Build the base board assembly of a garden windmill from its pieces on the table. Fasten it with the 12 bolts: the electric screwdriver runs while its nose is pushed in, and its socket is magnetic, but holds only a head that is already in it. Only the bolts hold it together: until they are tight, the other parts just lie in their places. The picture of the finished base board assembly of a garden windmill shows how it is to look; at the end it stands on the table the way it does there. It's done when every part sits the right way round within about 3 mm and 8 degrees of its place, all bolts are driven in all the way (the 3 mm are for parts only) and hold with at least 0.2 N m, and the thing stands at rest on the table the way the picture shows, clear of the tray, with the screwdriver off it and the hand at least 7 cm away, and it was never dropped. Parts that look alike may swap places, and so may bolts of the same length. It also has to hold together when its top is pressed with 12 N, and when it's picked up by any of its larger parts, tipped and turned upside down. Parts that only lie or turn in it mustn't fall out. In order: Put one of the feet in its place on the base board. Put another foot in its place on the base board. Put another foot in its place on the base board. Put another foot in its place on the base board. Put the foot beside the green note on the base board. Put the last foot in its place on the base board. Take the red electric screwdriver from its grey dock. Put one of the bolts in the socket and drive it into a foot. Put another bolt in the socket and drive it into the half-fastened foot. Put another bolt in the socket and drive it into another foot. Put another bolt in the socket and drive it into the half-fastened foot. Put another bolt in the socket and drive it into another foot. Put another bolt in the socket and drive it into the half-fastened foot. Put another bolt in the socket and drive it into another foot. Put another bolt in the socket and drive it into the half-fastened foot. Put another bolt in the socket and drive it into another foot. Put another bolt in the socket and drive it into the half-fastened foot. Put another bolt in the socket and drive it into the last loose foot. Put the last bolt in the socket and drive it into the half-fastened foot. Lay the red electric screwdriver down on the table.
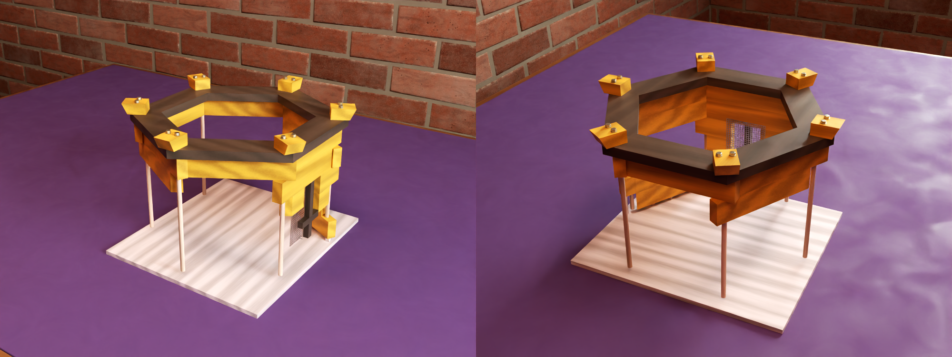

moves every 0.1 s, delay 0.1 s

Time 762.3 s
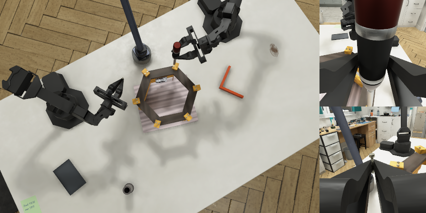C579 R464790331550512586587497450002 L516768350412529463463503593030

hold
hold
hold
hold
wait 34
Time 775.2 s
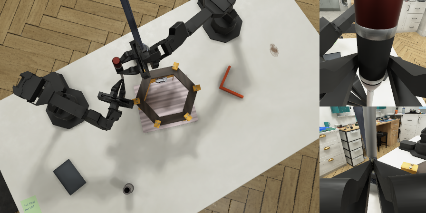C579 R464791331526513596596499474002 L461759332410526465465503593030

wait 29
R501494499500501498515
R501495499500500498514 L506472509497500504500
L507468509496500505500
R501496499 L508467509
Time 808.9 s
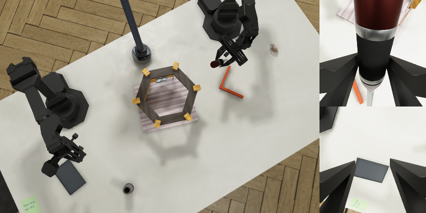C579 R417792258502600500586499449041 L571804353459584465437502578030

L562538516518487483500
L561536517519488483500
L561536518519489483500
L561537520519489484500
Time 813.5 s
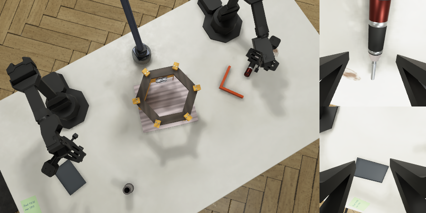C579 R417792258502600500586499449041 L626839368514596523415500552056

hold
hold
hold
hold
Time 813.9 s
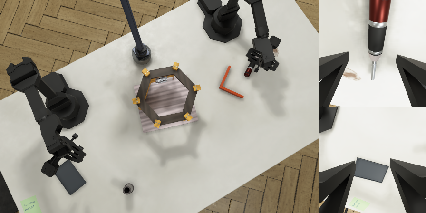C579 R417792258502600500586499449041 L626839368514596523415500552056

done
